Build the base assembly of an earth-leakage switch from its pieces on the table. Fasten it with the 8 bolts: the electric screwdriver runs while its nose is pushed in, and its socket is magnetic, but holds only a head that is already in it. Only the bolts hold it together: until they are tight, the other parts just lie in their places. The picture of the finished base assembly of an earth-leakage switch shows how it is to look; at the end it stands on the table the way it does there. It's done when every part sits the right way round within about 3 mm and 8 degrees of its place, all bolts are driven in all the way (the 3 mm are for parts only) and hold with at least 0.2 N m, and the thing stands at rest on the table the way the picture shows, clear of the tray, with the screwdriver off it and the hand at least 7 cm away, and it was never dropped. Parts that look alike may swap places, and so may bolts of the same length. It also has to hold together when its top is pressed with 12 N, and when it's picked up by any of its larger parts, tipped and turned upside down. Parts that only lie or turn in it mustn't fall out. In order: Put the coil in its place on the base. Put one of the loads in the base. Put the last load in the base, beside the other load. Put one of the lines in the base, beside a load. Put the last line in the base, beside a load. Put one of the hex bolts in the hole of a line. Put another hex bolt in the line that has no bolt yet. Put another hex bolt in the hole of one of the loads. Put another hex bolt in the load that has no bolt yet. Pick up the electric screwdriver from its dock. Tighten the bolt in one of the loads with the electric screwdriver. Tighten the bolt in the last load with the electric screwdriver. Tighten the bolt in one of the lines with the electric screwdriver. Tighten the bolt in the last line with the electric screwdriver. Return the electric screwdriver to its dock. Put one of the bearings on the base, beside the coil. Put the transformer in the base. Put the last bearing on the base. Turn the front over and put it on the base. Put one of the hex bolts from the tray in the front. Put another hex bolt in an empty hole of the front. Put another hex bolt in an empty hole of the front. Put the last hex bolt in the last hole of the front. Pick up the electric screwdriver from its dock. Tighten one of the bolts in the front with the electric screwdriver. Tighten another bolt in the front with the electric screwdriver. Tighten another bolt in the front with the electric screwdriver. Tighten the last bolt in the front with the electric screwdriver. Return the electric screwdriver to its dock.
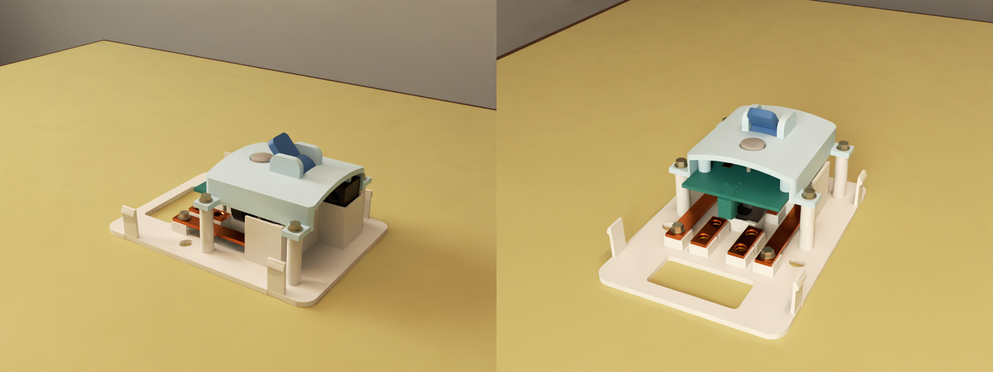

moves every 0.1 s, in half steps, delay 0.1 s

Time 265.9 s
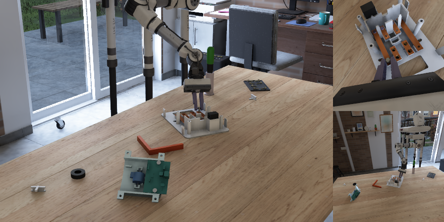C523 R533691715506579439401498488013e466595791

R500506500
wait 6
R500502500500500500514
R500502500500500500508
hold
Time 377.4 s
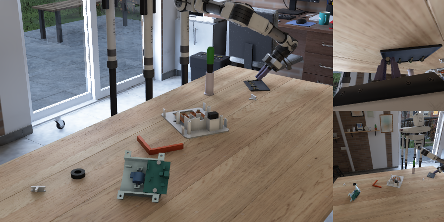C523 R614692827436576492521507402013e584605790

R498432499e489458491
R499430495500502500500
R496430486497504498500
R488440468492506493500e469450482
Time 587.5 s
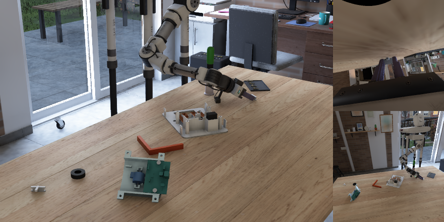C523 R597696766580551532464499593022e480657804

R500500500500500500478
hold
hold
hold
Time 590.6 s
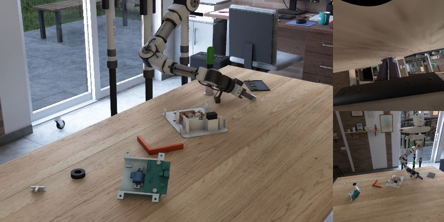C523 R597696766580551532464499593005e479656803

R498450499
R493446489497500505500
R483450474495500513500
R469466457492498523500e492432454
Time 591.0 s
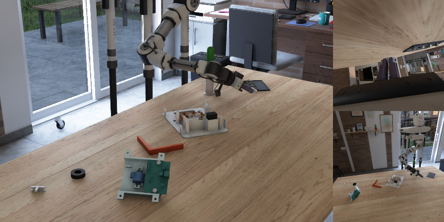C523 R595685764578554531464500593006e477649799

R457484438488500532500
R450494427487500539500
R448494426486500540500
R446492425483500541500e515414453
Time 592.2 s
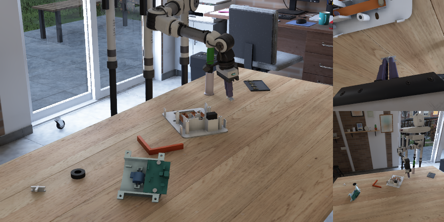C523 R562678718507600505466498594005e493605774

R446486425483500541500e558462480
R445488427483500541500
R443488426483500541500
R446490430484500539500e563490487
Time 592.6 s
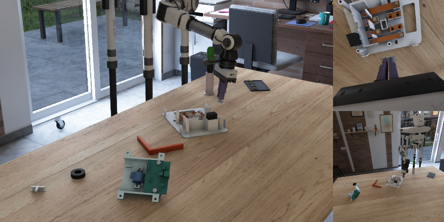C523 R550675702478597493467499594005e505599771

R451488433485500538500
R462498446488500530500
R474514462491500520500
R484528479496500511500
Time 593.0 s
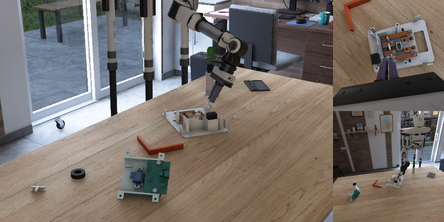C523 R541673689455588484467500595005e517600769

R493528492
R498518499499500502500
R499508502
hold
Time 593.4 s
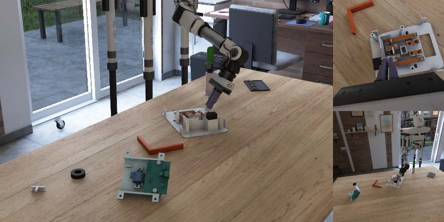C523 R539678687451586483468500595005e519603769

hold
hold
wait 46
R500500500502500497500
R501500498504500493500
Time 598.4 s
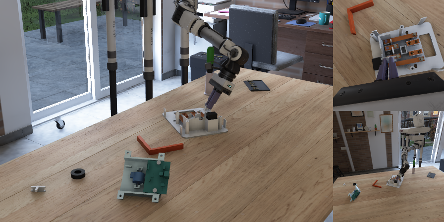C523 R539678687452586483468500595005e518603769

R500502500504500493500
R500502500501498494500
R500500500500498496500
R500500500501500498500
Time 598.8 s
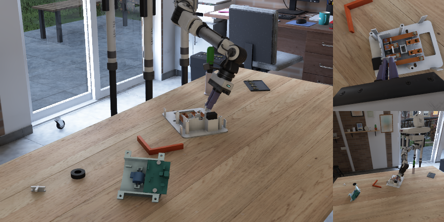C523 R539678687456588485467500594005e516603769

hold
hold
hold
hold
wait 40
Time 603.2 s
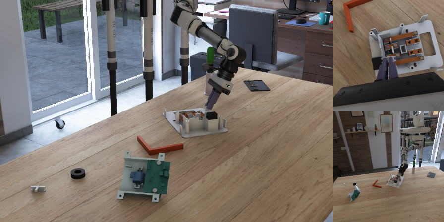C523 R539678687456589485467500594005e517603769

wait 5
R501504498
R501508498
R500510500
R500508500
R500506500
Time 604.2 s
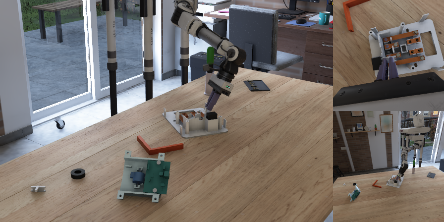C523 R539679687456589485467500594005e517604769

R500508500
hold
R500502500
hold
hold
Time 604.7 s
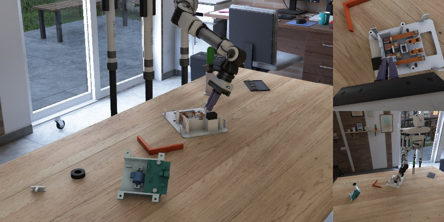C523 R539679687456589485467500594005e517604769

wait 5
R500500500
R500498500
hold
R501498498502500501500
R501500498
R502504501
R500504500
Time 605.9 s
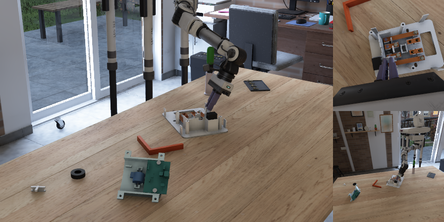C523 R540679687456589486467499594005e518605769

R500506500
R500510500
R500514500
R500502500
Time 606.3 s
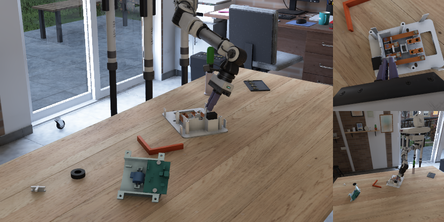C523 R540679687456588485467499594005e519605769

hold
hold
hold
hold
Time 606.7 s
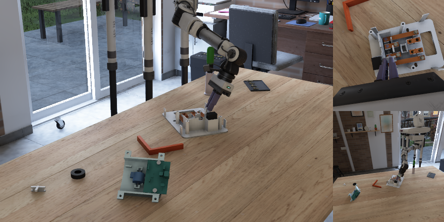C523 R540679687456589486467499594005e518605769

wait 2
R498500499
hold
R498498499
R499498502
R498498503500498500500
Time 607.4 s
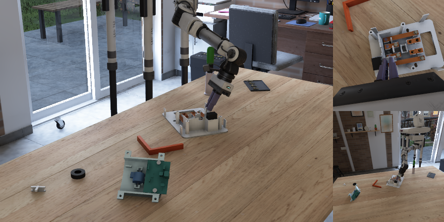C523 R539679687456589486467499594005e518605769

R499500502
R500502500
R500504500
R500506500
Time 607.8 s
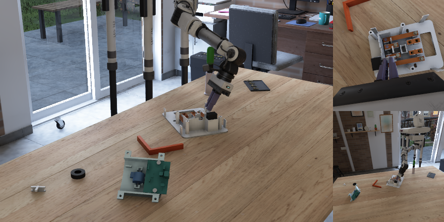C523 R539679687456589485466499594005e517605769

R500508500
R500512500501500498500
R500502500500500500500
hold
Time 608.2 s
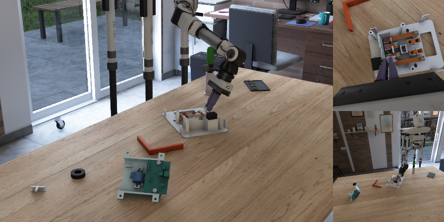C523 R539679687456589485466499594005e517605769

hold
hold
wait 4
R500500500501500498500
R500498500
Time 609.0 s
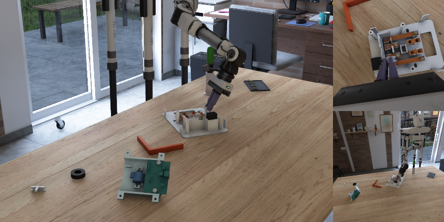C523 R539679687456589485466499594005e517605769

hold
R499498497500502500500
hold
R501502498
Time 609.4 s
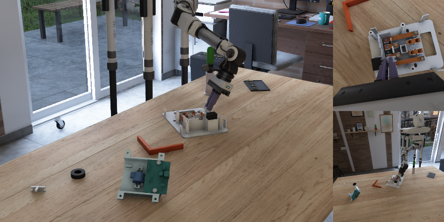C523 R539679687457589486467499594005e517605769

R503504499
R501504498
R500506500
R500510500
R500514500
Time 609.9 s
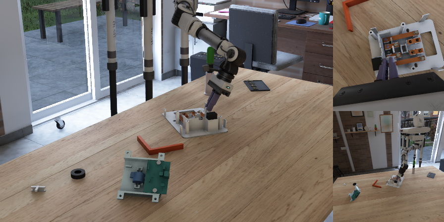C523 R539679686456589486467499594005e518605769

R500500500
hold
hold
R500500500
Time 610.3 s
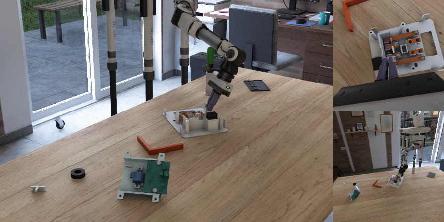C523 R539680686457589486467499594005e517605769

hold
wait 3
R500498500
hold
R502498501
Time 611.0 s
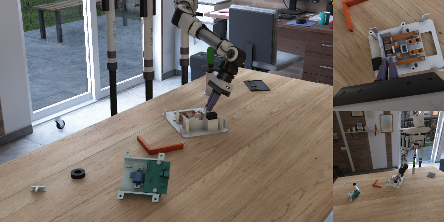C523 R539679686457589486467499594005e518605769

R503498502
R503500502
R502502501
R500504500
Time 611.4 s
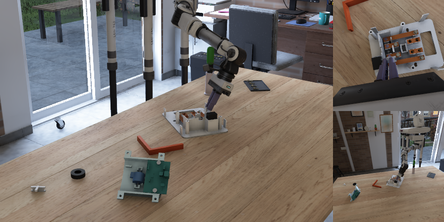C523 R540679687457589486467499594005e518605769

R500506500
R500508500
R500508500
R499512502
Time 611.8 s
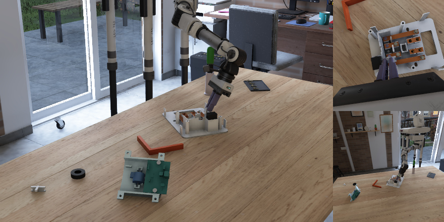C523 R540680687457589486467499594005e518606769

R499514502
R498500499
R501494498
hold
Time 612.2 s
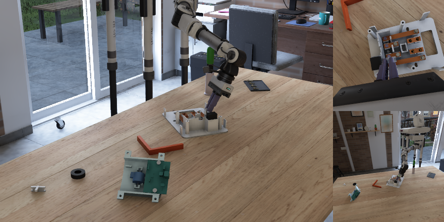C523 R540681687457589486467499594005e518606769

hold
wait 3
R500498500
R499494502
R497490501
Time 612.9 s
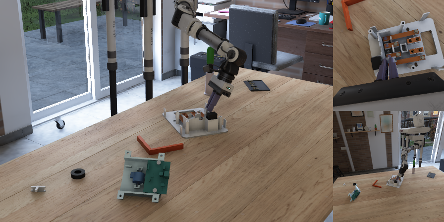C523 R540680687457589486467499594005e517606769

R498490499
R500492500
hold
hold
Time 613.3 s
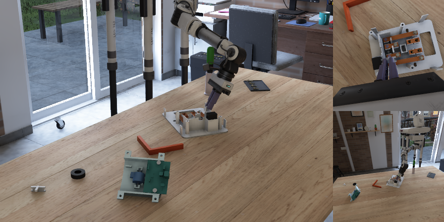C523 R540678687457589486467499594005e517605769

hold
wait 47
R500500500499500502500
R500502500497500505500
R500504500496500507500
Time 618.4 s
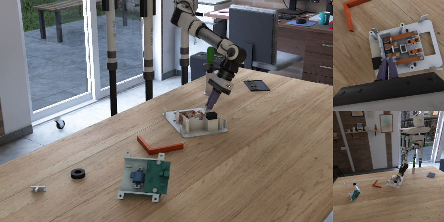C523 R540678687456588485467499594005e517605769

R501506498499500506500
R501508498500500504500
R500508500
R500506500
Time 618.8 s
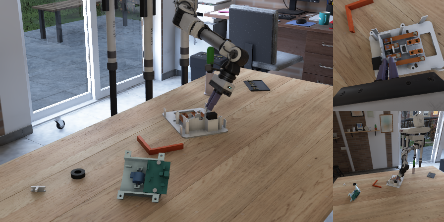C523 R540680687452586484467499594005e519606769

R500504500
R500506500
R500506500
R500508500
hold
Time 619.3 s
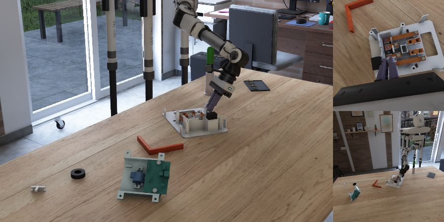C523 R540680687452586484467499594005e519606769

R500500500
hold
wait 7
R498498499
hold
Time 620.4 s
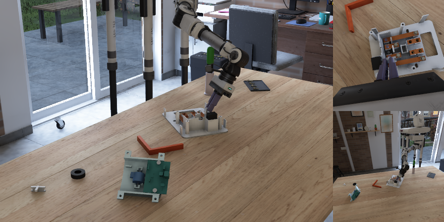C523 R540680687452586484467499594005e519606769

R497498501
R499500502499498502500
R499502502
R500506500500500500500
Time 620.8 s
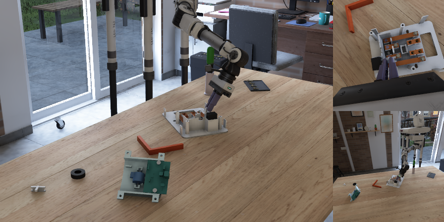C523 R540680687452586484466499594005e519606769

hold
R500508500
R498510499
R500500500
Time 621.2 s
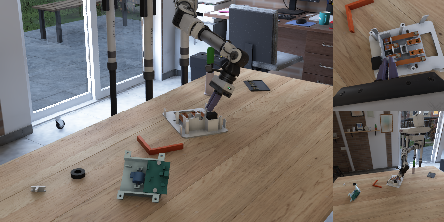C523 R540680687452586484466499594005e519606769

hold
hold
hold
hold
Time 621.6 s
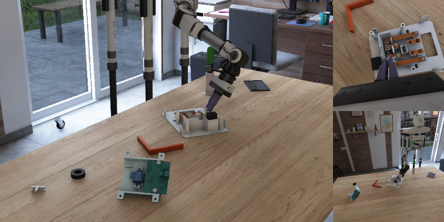C523 R540680687452586484466499594005e519606769

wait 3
R498500499
R498498499
hold
R501498498
R501500498
hold
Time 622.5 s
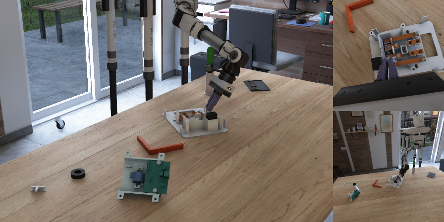C523 R539680687452586484466499594005e519606769

R500504500
R500504500
R500506500
R500508500
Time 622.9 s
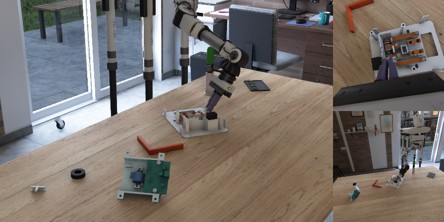C523 R540680687452586483466499594005e519607769

R500510500
R500502500
hold
hold
hold
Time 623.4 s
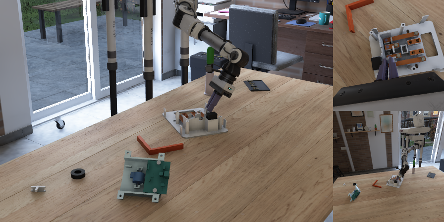C523 R540680687452586484466499594005e519607769

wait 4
R498500499
R498498499
hold
R499498502
R500500504
R499502502501500498500
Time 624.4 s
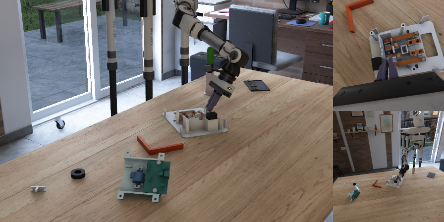C523 R539680687452586484466499594005e519606769

R500504500
R500504500
R500506500
R500508500
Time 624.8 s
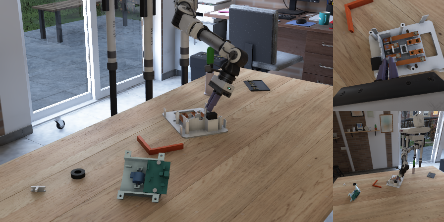C523 R540680687453587484466499594005e518607769

R500510500
R498510499
R500500500
hold
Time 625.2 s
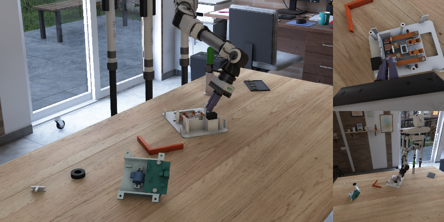C523 R540680687452586484466499594005e519607769

hold
hold
hold
hold
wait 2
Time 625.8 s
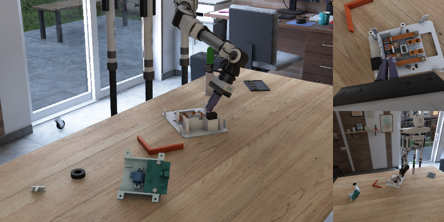C523 R540680687453587484466499594005e518607769

R500498500
hold
R501498498499500502500
R502498497
R501502498
